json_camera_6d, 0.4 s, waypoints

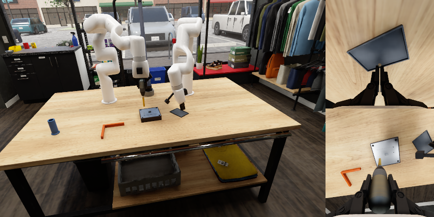R -131 -152 1178, 4 89 45, 100 -3 -4, 36. L 136 -14 1304, 27 83 50, -27 -43 86, 2. Camera 629, -4 -89 -45
{"right": {"position": [-0.131, -0.152, 1.178], "rotation": [0.021, -0.447, 0.894, 0.999, -0.025, -0.036], "gripper": 0.036}, "left": {"position": [0.136, -0.014, 1.304], "rotation": [-0.925, 0.364, -0.109, -0.271, -0.430, 0.861], "gripper": 0.002}}

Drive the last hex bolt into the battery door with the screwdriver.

{"right": {"position": [-0.078, -0.173, 1.176], "rotation": [0.222, -0.442, 0.869, 0.974, 0.066, -0.215], "gripper": 0.000}, "left": {"position": [0.133, -0.020, 1.299], "rotation": [-0.971, 0.141, -0.193, -0.236, -0.441, 0.866], "gripper": 0.000}}
